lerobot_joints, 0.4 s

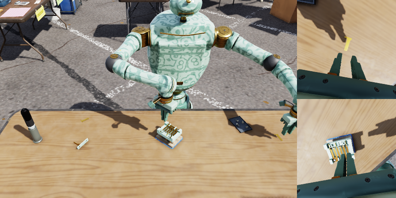R joints 99 28 -92 92 -125 104 73, 531 -116 900, 0 0 -100, -66 -75 -1, 4. L joints 78 55 -68 56 109 -101 44, 562 519 825, 0 -1 -100, -24 97 -1, 25. Torso joints 259. Base. Camera 1359 -204 1695, -78 1 -63, 1 100 0
{"right_j1.pos": 99.0, "right_j2.pos": 28.1, "right_j3.pos": -92.5, "right_j4.pos": 91.9, "right_j5.pos": -124.9, "right_j6.pos": 104.3, "right_j7.pos": 72.6, "right_grip.pos": 4, "left_j1.pos": 77.5, "left_j2.pos": 55.3, "left_j3.pos": -68.2, "left_j4.pos": 55.6, "left_j5.pos": 109.5, "left_j6.pos": -101.4, "left_j7.pos": 43.8, "left_grip.pos": 22, "t1.pos": 259.4, "forward.pos": 0.0, "left.pos": 0.0, "turn_left.pos": 0.0}

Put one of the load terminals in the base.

{"right_j1.pos": 100.1, "right_j2.pos": 28.1, "right_j3.pos": -92.3, "right_j4.pos": 92.1, "right_j5.pos": -124.4, "right_j6.pos": 105.3, "right_j7.pos": 72.2, "right_grip.pos": 6, "left_j1.pos": 77.5, "left_j2.pos": 55.3, "left_j3.pos": -68.2, "left_j4.pos": 55.6, "left_j5.pos": 109.5, "left_j6.pos": -101.4, "left_j7.pos": 43.8, "left_grip.pos": 22, "t1.pos": 259.4, "forward.pos": 0.0, "left.pos": 0.0, "turn_left.pos": 0.0}
